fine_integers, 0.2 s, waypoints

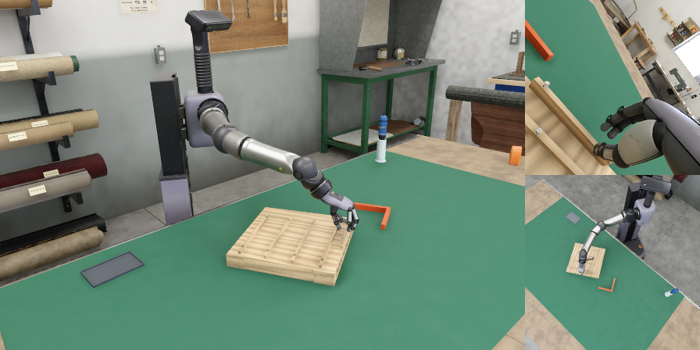R 399 -703 86, 7 -4 -100, 87 -49 9, 15, tips 12 25 105, 20 53 106, 5 53 105, -8 34 55. Base. Camera 45 -1686 654, 12 92 -37, 99 -15 -4
39911,-70285,8560,26474,15458,614,1523,1240,2520,10498,2016,5284,10584,521,5322,10535,-829,3380,5530,0,0,0

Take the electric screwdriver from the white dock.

39897,-70280,8580,26576,15390,715,1475,1249,2520,10497,2013,5286,10582,519,5329,10532,-828,3380,5541,-19,-18,0
